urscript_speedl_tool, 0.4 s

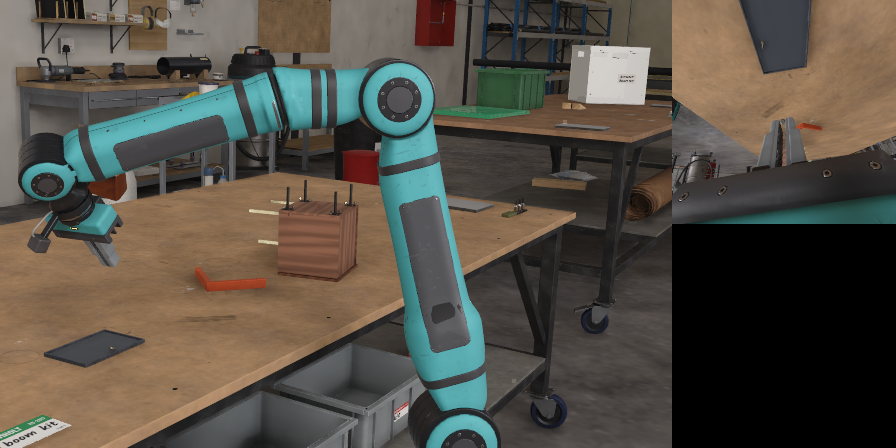R -378 392 1475, 27 78 56, -91 2 41, 6. Base. Camera 555, 1 21 98, 100 -3 0

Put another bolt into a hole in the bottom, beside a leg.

speedl(in_tool([-0.219, -0.037, -0.033, 0.02, 0.33, -0.07]), a=5)
rq_move(255)
set_base([0.000, 0.000, 0.000])
